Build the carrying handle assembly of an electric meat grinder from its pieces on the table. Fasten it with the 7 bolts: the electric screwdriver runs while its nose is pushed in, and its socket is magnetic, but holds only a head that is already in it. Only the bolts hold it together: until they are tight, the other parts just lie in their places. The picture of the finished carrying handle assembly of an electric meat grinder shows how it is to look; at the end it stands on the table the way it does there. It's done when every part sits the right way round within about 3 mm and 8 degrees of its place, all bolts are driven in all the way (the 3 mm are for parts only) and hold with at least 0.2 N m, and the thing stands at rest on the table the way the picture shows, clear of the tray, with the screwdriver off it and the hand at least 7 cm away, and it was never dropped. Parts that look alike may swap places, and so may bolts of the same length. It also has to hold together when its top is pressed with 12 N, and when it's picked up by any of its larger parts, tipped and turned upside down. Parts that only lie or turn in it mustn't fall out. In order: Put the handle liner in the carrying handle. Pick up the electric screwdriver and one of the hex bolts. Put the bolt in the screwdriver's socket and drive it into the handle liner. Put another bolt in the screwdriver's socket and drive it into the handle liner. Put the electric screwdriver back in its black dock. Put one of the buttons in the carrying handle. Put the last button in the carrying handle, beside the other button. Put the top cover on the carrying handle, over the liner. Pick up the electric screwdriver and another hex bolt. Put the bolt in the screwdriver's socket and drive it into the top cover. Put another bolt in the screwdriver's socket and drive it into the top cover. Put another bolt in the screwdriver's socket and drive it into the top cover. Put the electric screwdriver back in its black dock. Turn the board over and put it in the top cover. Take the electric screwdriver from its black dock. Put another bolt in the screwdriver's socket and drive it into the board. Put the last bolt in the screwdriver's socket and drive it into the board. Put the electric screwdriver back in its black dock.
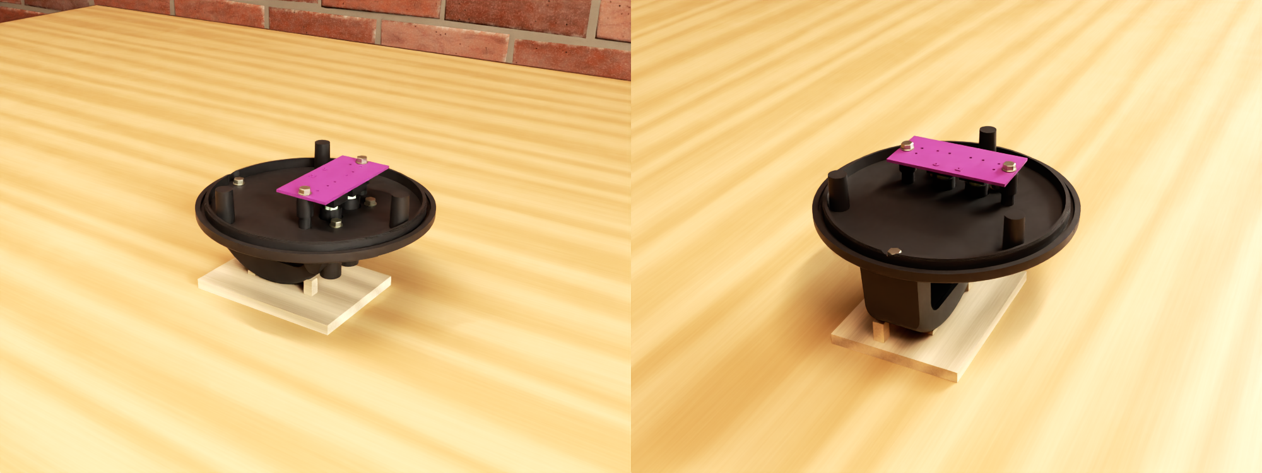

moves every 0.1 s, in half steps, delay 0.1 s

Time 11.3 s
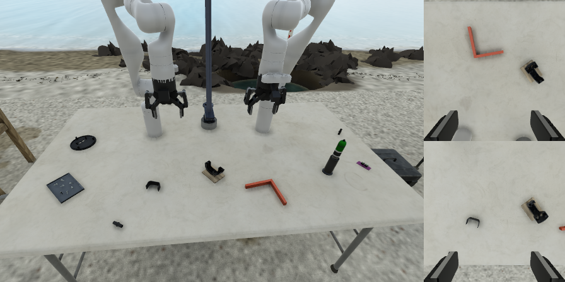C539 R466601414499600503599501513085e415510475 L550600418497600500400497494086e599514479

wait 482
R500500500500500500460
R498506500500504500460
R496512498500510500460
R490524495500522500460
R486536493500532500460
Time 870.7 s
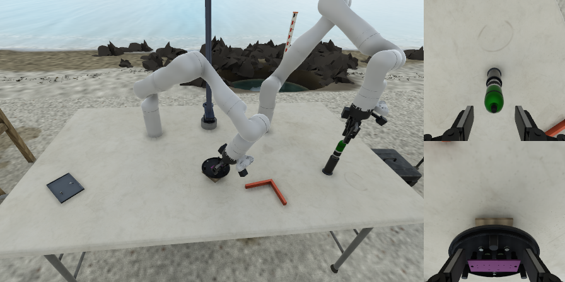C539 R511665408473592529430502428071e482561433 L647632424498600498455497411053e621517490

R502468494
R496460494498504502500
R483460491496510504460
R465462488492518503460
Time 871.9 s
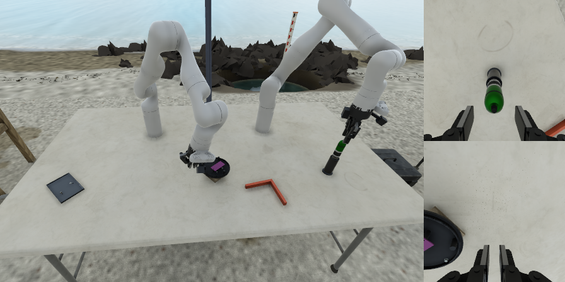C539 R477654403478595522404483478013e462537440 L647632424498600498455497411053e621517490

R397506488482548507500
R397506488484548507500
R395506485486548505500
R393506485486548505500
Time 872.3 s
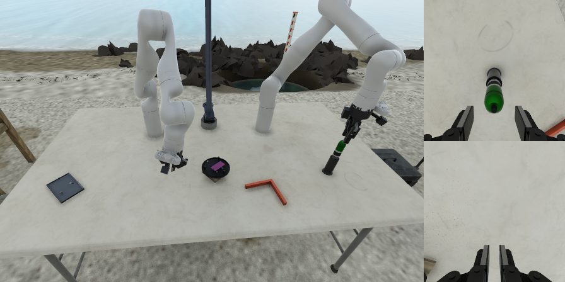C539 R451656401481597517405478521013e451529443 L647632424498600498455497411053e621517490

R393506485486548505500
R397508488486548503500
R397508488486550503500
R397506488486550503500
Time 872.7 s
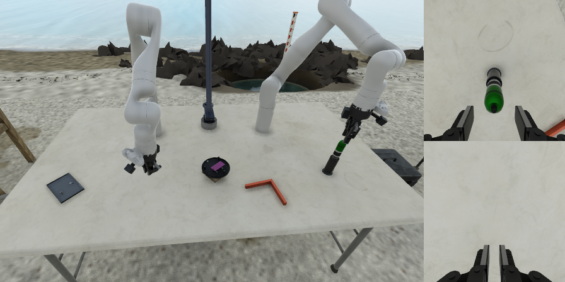C539 R428658399484598513420479556013e443527443 L647632424498600498455497411053e621517490

R399508488488550503500
R397508488488550501500
R395508487488550501500
R393506485488550501500
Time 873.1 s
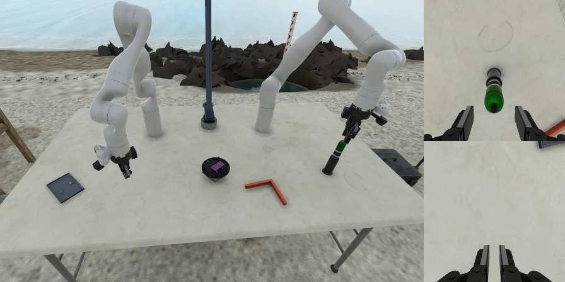C539 R410659398487599510444484581013e436527440 L647632424498600498455497411053e621517490

R395508485490550499500
R395508485490550499500
R395508487490550499500
R397508488490550497500
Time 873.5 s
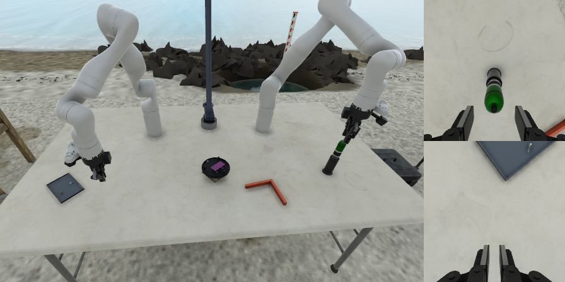C539 R385661395491599507483492598013e423531433 L647632424498600498455497411053e621517490

R395506487490550497500
R397508488492550498500
R399508488492550498500
R406516490494546496500
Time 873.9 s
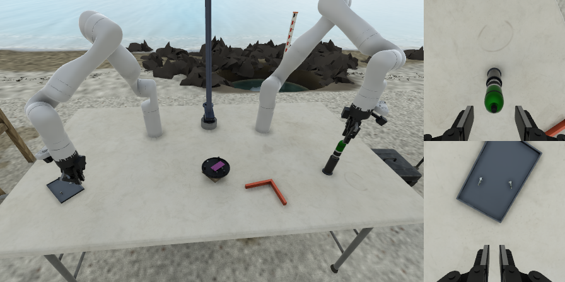C539 R366663392494600503516498599013e413534429 L647632424498600498455497411053e621517490

R418524491494538498500
R440532492494528498500
R458536493496520498500
R478538497498512500500
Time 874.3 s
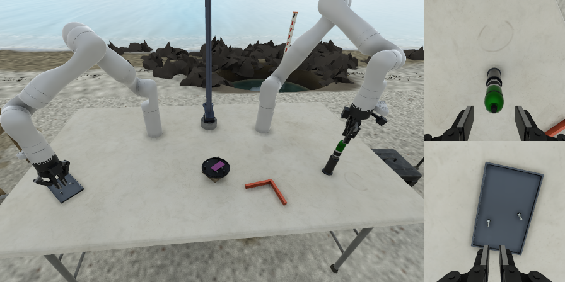C539 R350668390497600501544500590013e401542424 L647632424498600498455497411053e621517490

R492534500
R498524500
R498514500500500500500
R500504498
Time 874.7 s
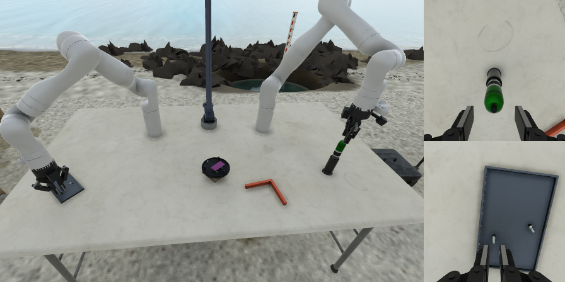C539 R347675390497600501549501587013e397546420 L647632424498600498455497411053e621517490

hold
hold
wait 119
R500502500 L500504500
R500506500 L500510500
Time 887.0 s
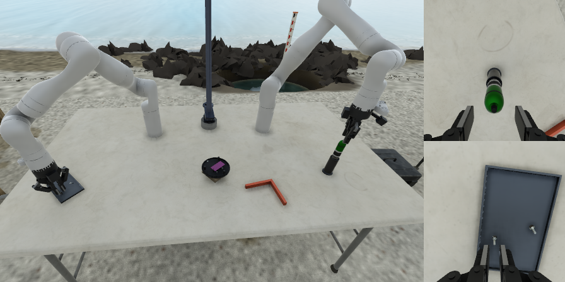C539 R347675389497600501548501587013e397547420 L647632424498600498455497411053e621517490

R500512500 L500520500
R500514502 L500530500
R500514502 L500542500
R500514500 L500546502
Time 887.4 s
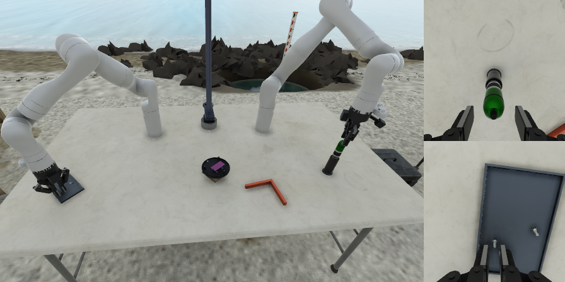C539 R347677390497600501548501587013e396548419 L647636424498600498455497411053e623518489

R500510498 L500544502
R500506498 L500540500
L500528500
R502504500500500500494 L500516498498500500460
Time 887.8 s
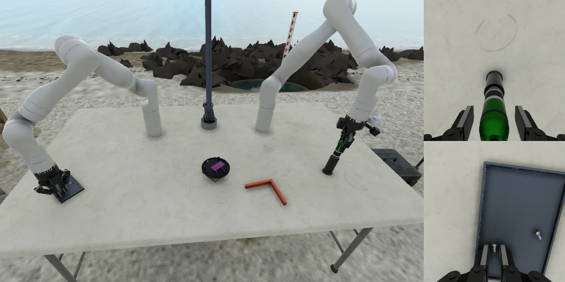C539 R347679390497600501549501587012e396549419 L647646424498600498455498411053e627521485

R502504500500500500494 L500506500498500500460
R502504500500500500494 L500504502500500500460
L500500500500500500464
hold
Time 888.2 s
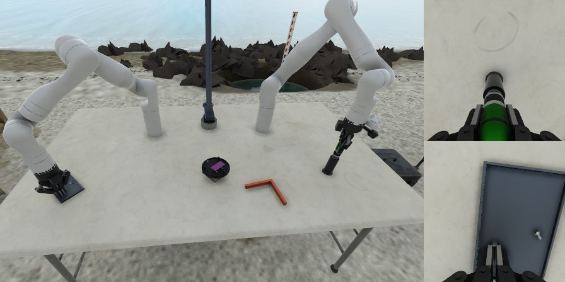C539 R347679390497600500549501587002e396549419 L647648424498600498455497411030e627521485

hold
hold
hold
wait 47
Re485494509 Le510502507
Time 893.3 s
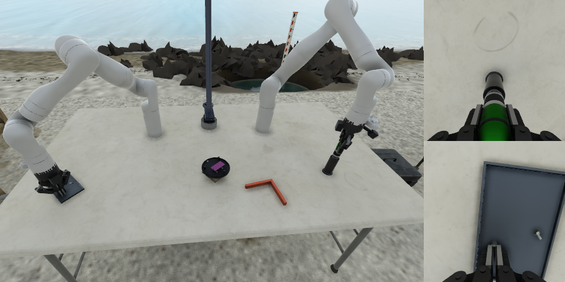C539 R347679390497600500549501587003e396549419 L647648424498600498455497411030e627521485

hold
hold
hold
hold
hold
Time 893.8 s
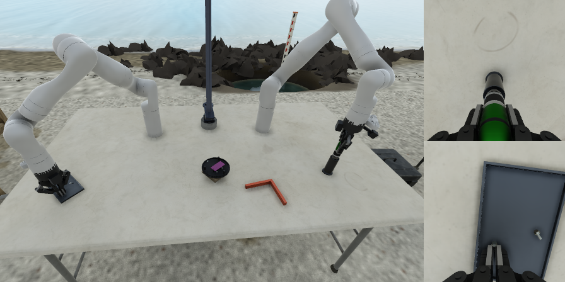C539 R347679390497600500549501587003e394548420 L647648424498600498455497411030e628521486

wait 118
R500500500
R500494500
R502482500500498500500
R504470500500494498500 L500496500
R514464501500488496500 L500488500
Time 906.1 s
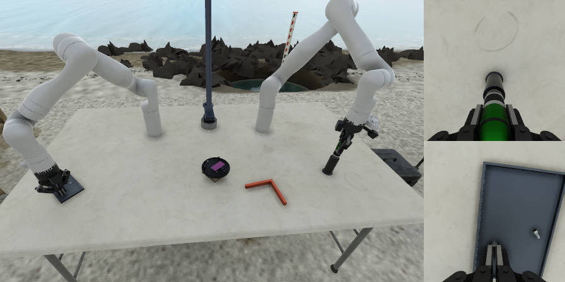C539 R347678390497600501548501588003e395547421 L647648424498600498455497411030e628521486

R524464503500478492500 L500474498
R536466504503466488500 L500454498
R546474505503456484500 L500436500
R558484504501446480500 L500416500
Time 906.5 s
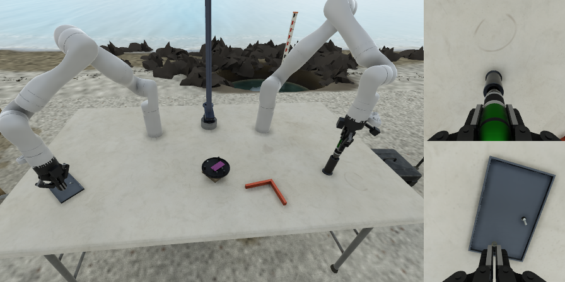C539 R353670391504600502529497596003e394541426 L647641424498600497455497411030e625519489

R562490506499442478500 L500408500
R566492508498440476500 L494404500500502500500
R566492506494438474500 L484412499502504500500
R564492508492440473500 L466428496500510500500
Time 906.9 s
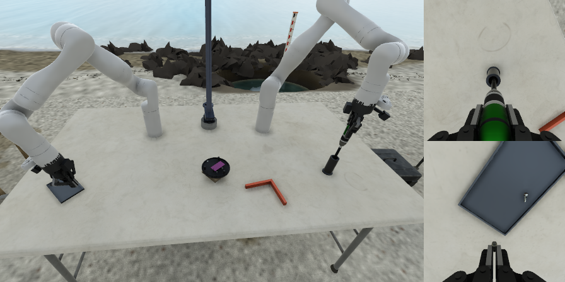C539 R365667392519598506484497599003e389540429 L646621424498600497454497411030e618515494

R564494508490442473500 L446448495500516500500
R566492506488442473500 L424468493500522500500
R562492508488444471500 L408484492502526500500
R564492508484446471500 L398494492502530500500
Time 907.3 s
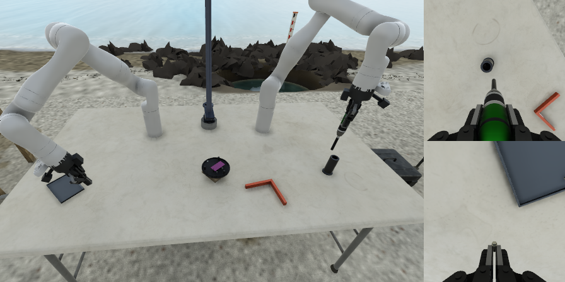C539 R377666393534593510444512582003e384541431 L633611423497600498443497418030e611512497

R564494510482446471500 L396494492500530500500
R564492508480448469500 L396496490500532500500
R562492506478450469500 L396496490500532500500
R562492506476450468500 L396496490500530500500
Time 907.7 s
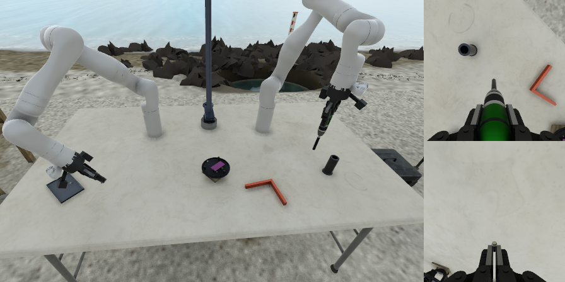C539 R389665393548587514423533555003e379543431 L613611421498600499428497431030e606511497

R566494506474450466500 L396496490500530502500
R562494508474452466500 L394498489500532502500
R562492508470454466500 L394498491500532502500
R564492508468456466500 L394496491500530500500
